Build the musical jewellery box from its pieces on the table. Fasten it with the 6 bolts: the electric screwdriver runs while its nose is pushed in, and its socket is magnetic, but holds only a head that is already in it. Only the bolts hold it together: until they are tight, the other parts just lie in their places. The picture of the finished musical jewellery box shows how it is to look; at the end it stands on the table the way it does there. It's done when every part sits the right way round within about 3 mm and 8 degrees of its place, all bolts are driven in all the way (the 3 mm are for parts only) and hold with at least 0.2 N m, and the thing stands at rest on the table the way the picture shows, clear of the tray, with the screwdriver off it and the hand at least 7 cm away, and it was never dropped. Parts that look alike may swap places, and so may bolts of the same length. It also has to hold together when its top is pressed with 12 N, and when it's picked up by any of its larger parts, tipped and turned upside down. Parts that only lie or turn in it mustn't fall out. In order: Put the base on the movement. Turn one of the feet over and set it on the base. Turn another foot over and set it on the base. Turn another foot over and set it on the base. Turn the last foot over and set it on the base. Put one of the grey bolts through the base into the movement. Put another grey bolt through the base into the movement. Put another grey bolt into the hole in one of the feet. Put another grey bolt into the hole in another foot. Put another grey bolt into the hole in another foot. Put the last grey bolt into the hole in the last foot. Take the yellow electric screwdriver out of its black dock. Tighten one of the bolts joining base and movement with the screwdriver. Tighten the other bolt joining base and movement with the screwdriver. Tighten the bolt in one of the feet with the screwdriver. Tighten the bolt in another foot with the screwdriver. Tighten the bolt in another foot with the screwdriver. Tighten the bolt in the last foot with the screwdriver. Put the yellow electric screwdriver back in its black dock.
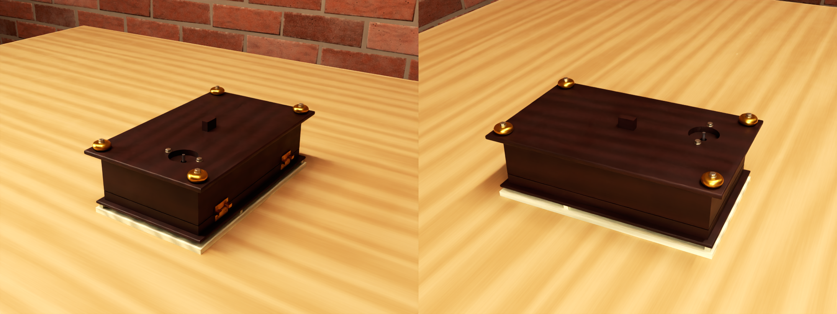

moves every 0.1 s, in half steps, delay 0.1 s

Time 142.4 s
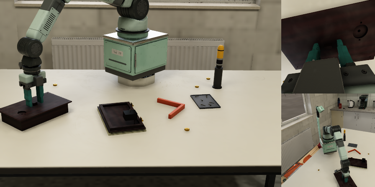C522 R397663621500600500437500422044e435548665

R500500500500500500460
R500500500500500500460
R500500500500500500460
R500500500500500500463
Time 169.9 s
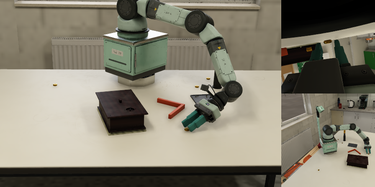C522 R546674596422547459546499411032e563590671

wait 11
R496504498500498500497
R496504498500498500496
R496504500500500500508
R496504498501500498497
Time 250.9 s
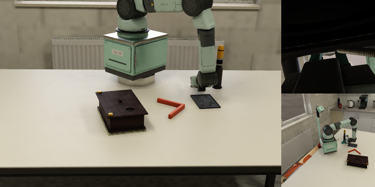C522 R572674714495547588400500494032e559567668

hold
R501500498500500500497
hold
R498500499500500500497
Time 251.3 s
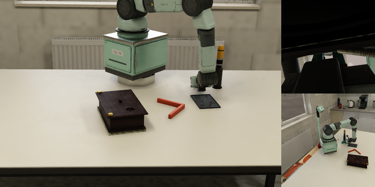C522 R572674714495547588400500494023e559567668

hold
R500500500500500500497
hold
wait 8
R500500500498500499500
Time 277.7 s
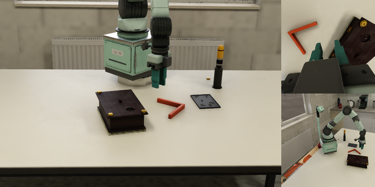C522 R520641618500600499437499422032e513516669

R556484591500498500500
R557486594
R555488593
R554490592
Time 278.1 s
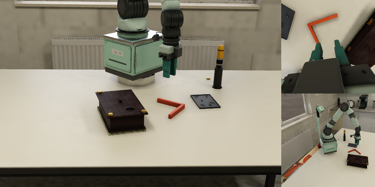C522 R532637637500600499438499422032e519508681

R554494592
R554496590
R555498588
R555498593503498499500
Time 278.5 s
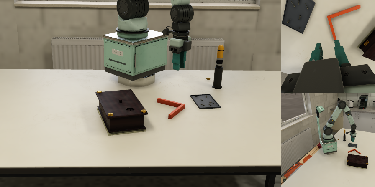C522 R544635659500600499438499422032e525504693

R553500594
R553502594
R554504592
R554504590500498500500
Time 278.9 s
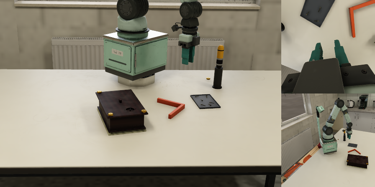C522 R556635679500600500438500421032e531503704

R554506590
R554508590
R554512592
R552516591
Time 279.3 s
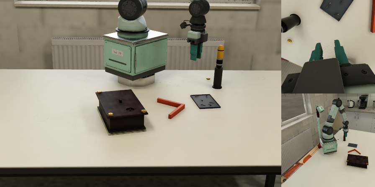C522 R567636698500600500439500421032e537503716

R551520593
R552524596
R551528589
R551532584
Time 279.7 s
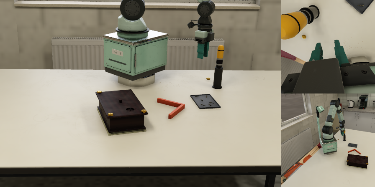C522 R577640716500600500439500421032e545507728

R552538582501498498500
R548546576
R542558569
R530566550
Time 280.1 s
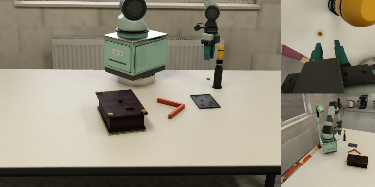C522 R589649736500600500439500421032e555516739

R514578527
R504574506
R498554499
R498532499
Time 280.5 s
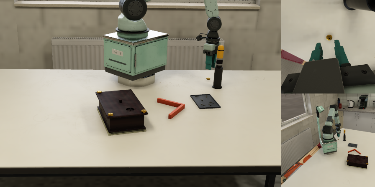C522 R593664742500600500439500421032e565528743

hold
hold
hold
hold
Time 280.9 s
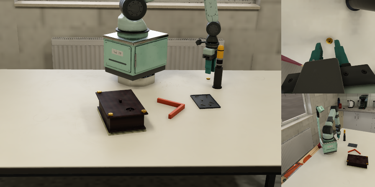C522 R593668742501600500439501421032e567531743

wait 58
R500502500
R498514499
R499528497
R497536496
R497536496
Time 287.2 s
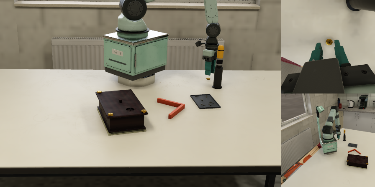C522 R592671742501600500439501421032e569534742

R498528499
R497522501
R499512502
hold
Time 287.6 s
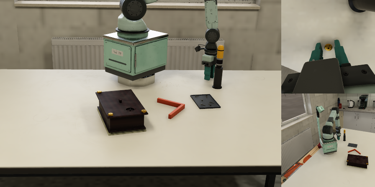C522 R592677742501600500439501421032e572539742

hold
R500500500500500500494
hold
hold
R500500500500500500494
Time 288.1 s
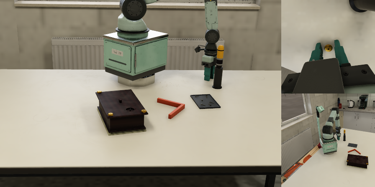C522 R592677742501600500439501421026e572539742

hold
R500500500500500500494
hold
hold
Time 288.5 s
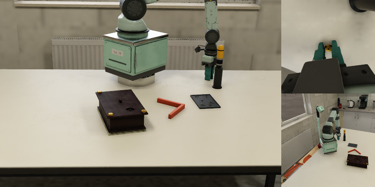C522 R592677742501600500439501421020e572539742

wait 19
R500492500
R500474500
R509460509500504500500
R531462528499516502500
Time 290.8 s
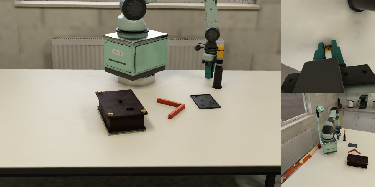C522 R592674742501600500439501421020e571537742

R547470540499528502500
R552482536500536500500
R552486525501538498500
R548490510500538500500e499514530
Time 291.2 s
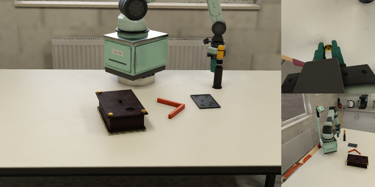C522 R602668749500600500424500435020e568535750

R546488497500536500500
R545490490501538498500
R544490486501538498500
R541490484500538500500
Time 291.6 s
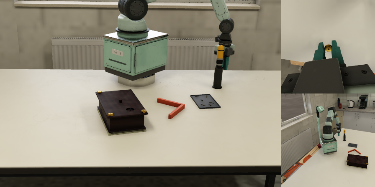C522 R610666749500600500411501455020e568538755

R539488479500538500500
R536490471500538500500
R533492458500538500500
R527492440500538500500
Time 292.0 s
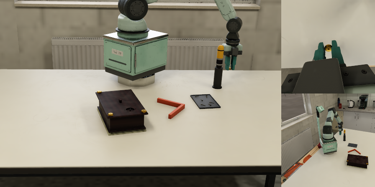C522 R619664743500600500401500485020e570541755

R517506437500532500500
R509540458500520500500
R503564479500510500500
R502560492
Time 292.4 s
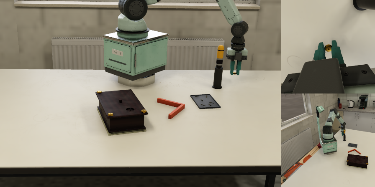C522 R623669733500600501400500505020e573545750

R499544497
R498528499
R498516499
hold
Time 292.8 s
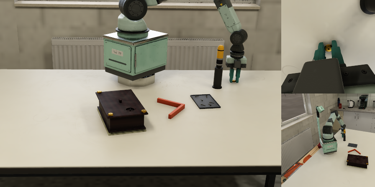C522 R622677732500600501400500506020e577552748

R500502500500500500515
R500500500500500500512
hold
hold
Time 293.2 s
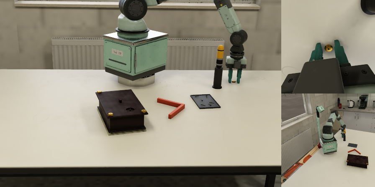C522 R623677732500600501400500506035e577553748

hold
hold
hold
hold
hold
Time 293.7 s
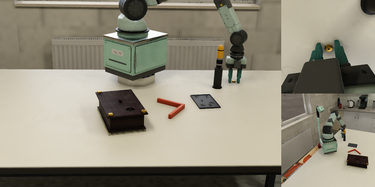C522 R623677732500600501400500506032e577553748

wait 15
R500498500507500499500
R500496500516500499500
R498494499525500499500
R499492502532500498500
R502490501537500498500e504496409
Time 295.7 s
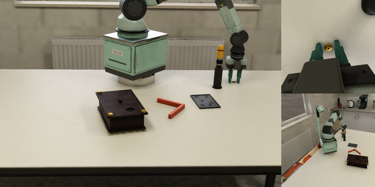C522 R622677732501599511400500506032e578551740

R502492501538500498500
R502492501538500498500
R500492500538500498500
R500492500538502498500
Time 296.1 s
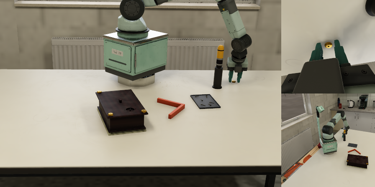C522 R623675732502594534400500506032e578551721

R501492498539502497500
R500492500539500497500
R500492500538500498500
R498494499538500498500
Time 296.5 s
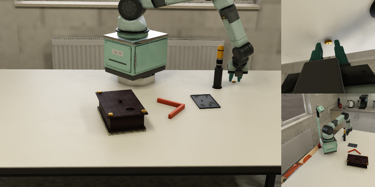C522 R623673732504579561400501506032e577558704

R500494500538500498500
R500494500538500498500
R500496500534500498500
R499502502528500498500
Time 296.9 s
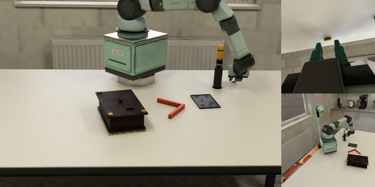C522 R623672732505559580400500506032e575568692

R500506509519500498500
R500512513
R501514512
R501510507
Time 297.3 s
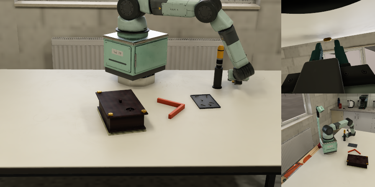C522 R623672733506547588400500506032e575577688

hold
hold
R499500502502500501500
hold
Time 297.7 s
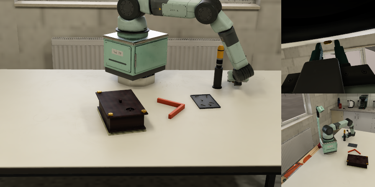C522 R623674734506547588400500506032e575578688

R500500500500500500500
hold
hold
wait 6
R500500500500500500497
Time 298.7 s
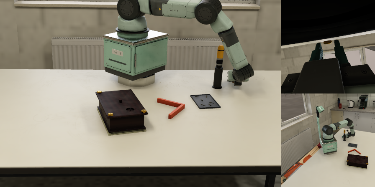C522 R623674734506547588400500506032e575578688

R500500500500500500508
R500500500500500500497
hold
hold
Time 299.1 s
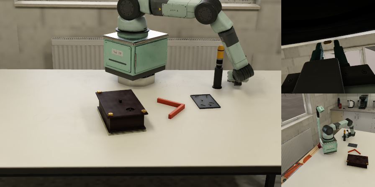C522 R623674734506547588400500506030e575578688

R500500500500500500497
hold
R500500500500500500497
hold
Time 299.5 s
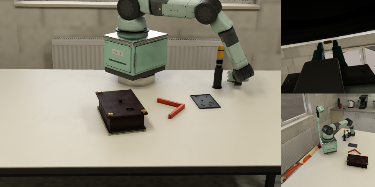C522 R623674734506547588400500506021e575578688

R500500500500500500497
hold
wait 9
R500500500496500500500
R500498500487500500500
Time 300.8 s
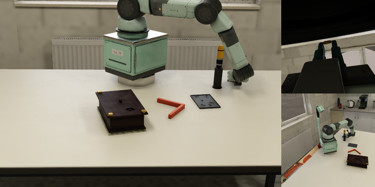C522 R623674734506547588400500506020e575578688

R499498502477500502500
R501496503471500501500
R501496503466500502500
R501496503462500502500
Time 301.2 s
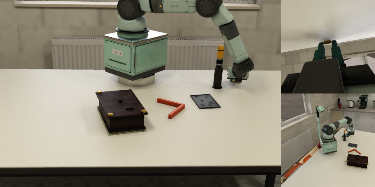C522 R623674734505559580400500506020e576570693

R499498502459500503500
R499500502461500503500
R498502504461500503500
R500502504461500503500
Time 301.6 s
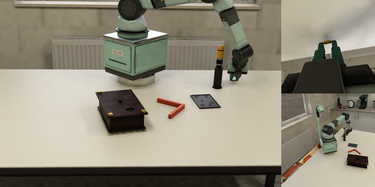C522 R623673735504579561400500506020e577557705

R501502503462500502500
R499504502462500502500
R499504502459500503500
R500504500461500503500
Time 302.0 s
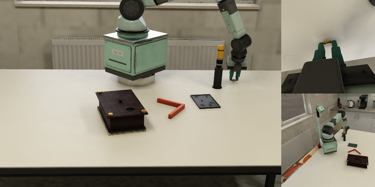C522 R623674736503593536400501506020e578550722

R500504500462498502500
R501504498462500502500
R500504500461500503500
R498502499459500503500
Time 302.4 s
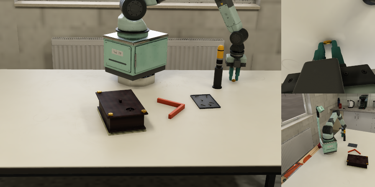C522 R623675735501600509400501506020e577550744

R498504499462500502500
R500504500466500502500
R500504500472500502500
R500502500481500502500
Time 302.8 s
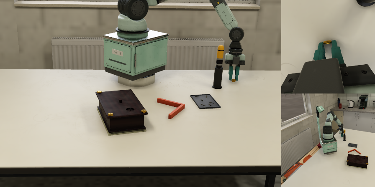C522 R622675735500598482400501506020e572556765

R500504500
R500504504503500499500
R498504508513500500500
R498506513522500500500
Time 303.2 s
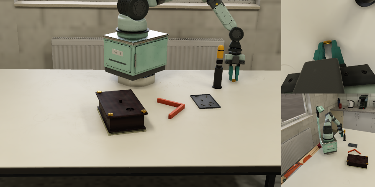C522 R623676736499597475400501506020e571560771

R498506513525500499500
R500504513528498498500
R499502511523500498500
R501502507518500500500
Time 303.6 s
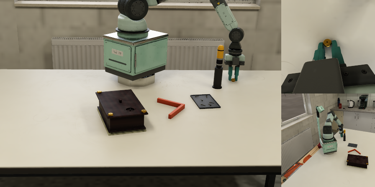C522 R622677738500600491400501506020e574555760

R501502507511500501500
R501500503504500500511
hold
hold
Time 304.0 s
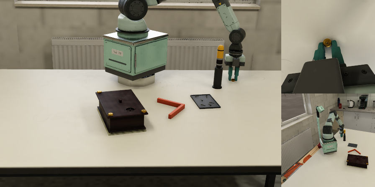C522 R623677740500600500400500506024e576553754

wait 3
R501500498
R501500494
R499500488
R498500486
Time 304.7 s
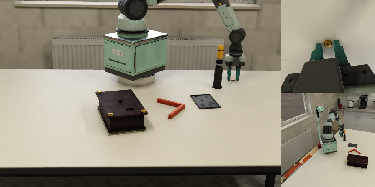C522 R623677739500600500400500506031e576553753

R500500487
R500502491
hold
hold
